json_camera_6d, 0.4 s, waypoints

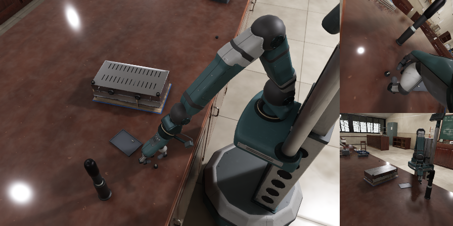R -59 179 1042, 1 63 78, -92 31 -24, 14, tips 17 27 106, 17 67 108, 6 44 74. Base. Camera 944, -1 -63 -78
{"arm": {"position": [-0.059, 0.179, 1.042], "rotation": [0.392, 0.711, -0.584, -0.920, 0.310, -0.240], "gripper": 0.014, "thumb": [0.017, 0.027, 0.106], "index": [0.017, 0.067, 0.108], "middle": [0.006, 0.044, 0.074]}, "base": [0.000, 0.000, 0.000]}

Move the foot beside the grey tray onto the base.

{"arm": {"position": [-0.055, 0.202, 1.053], "rotation": [0.413, 0.703, -0.579, -0.911, 0.326, -0.253], "gripper": 0.014, "thumb": [0.018, 0.027, 0.106], "index": [0.017, 0.067, 0.108], "middle": [0.006, 0.044, 0.074]}, "base": [0.000, 0.000, 0.000]}
